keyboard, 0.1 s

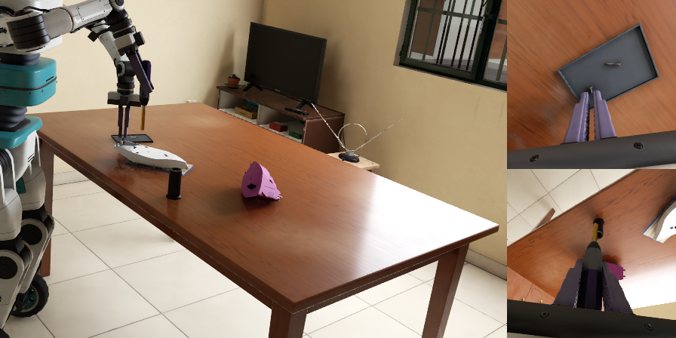R -268 380 1750, 46 89 3, -6 0 100, 29. L -441 697 2301, 1 100 -10, 99 0 12, 8. Base. Camera 726, 4 32 95, 99 -12 0

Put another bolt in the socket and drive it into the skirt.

R> x10 L> f5
